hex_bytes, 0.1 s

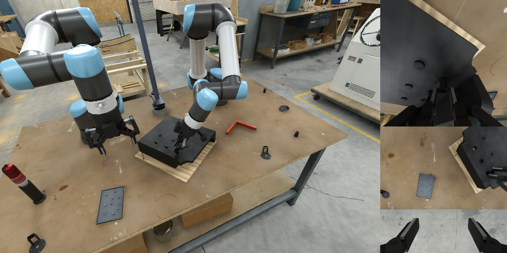R -247 414 429, 0 100 0, 91 0 41, 85. L -85 597 610, -48 88 2, -3 1 -100, 22. Camera 724, -3 63 78, 100 5 0

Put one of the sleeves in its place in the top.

80080080080080080000981180480E800800800FEF
